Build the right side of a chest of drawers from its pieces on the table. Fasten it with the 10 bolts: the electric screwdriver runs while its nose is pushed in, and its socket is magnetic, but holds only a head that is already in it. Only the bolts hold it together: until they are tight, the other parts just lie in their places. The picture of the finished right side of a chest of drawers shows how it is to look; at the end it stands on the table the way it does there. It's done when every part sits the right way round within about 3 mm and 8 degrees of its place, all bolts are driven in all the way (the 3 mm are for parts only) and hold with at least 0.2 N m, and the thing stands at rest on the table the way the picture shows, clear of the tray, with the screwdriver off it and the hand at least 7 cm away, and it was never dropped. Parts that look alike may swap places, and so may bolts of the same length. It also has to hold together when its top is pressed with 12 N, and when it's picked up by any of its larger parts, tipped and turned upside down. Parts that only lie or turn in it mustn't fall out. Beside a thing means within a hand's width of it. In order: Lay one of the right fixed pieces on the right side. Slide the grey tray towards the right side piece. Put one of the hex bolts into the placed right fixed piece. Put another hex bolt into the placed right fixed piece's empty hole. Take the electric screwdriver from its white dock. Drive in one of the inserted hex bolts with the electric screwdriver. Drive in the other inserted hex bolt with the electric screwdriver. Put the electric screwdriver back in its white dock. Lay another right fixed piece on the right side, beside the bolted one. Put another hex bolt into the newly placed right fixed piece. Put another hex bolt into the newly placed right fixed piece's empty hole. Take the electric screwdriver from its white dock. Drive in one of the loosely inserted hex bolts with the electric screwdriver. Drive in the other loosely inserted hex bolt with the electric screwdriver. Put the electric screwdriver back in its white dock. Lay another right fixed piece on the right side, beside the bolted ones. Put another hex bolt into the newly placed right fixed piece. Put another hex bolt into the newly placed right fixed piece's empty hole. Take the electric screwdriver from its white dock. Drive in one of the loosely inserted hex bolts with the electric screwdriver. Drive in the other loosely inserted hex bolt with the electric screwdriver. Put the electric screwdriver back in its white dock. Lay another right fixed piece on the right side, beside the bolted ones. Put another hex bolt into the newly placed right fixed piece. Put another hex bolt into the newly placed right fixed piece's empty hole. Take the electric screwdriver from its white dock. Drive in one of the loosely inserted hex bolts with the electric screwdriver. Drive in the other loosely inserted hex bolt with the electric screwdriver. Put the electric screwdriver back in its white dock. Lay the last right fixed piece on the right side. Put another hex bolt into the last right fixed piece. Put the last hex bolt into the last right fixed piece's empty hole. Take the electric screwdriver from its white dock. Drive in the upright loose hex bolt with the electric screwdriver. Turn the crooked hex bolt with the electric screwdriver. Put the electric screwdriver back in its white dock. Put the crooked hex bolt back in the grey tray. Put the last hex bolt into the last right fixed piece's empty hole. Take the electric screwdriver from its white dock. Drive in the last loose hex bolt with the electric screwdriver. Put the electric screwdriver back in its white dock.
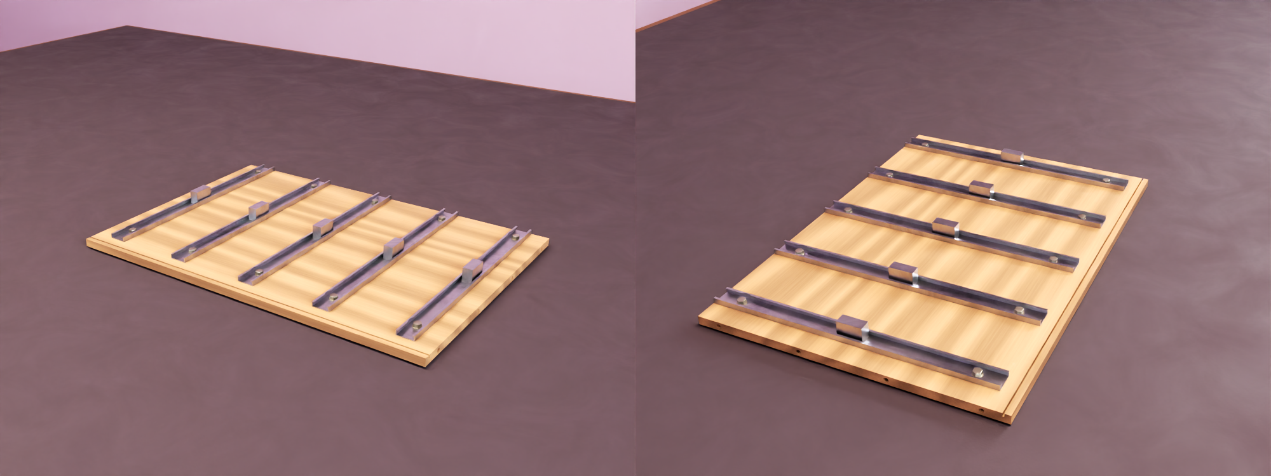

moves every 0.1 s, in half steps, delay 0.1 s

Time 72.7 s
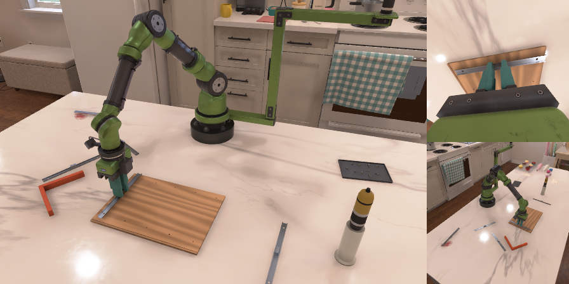C533 R432655422499600500535500594017e455550480

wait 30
R500502500500500500514
R500502500500500500513
hold
hold
hold
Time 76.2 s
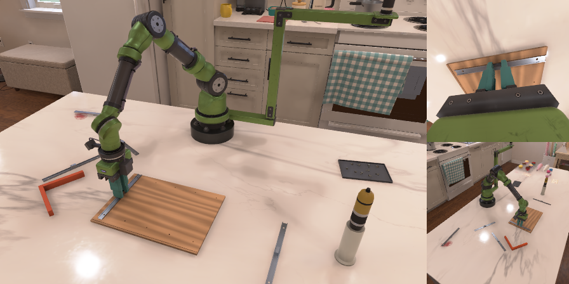C533 R432655422499600500535500594017e455550479

hold
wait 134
R500498500
R502496500
R502490500
R506482499500498500500
